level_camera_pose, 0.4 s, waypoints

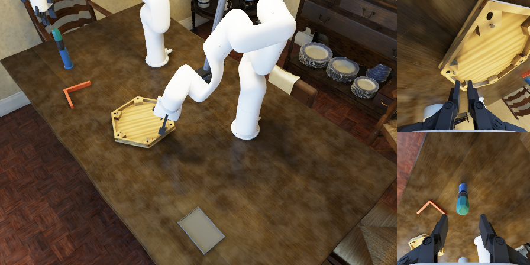R -700 799 1368, -1 100 0, 20 0 98, 56. L -140 983 910, -24 88 40, -95 -30 11, 13. Camera 1084, 0 77 64, 100 0 0
R325700592499600500520500598056 L465746477476588540405470511013

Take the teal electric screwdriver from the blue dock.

L463744476470583546435447554013
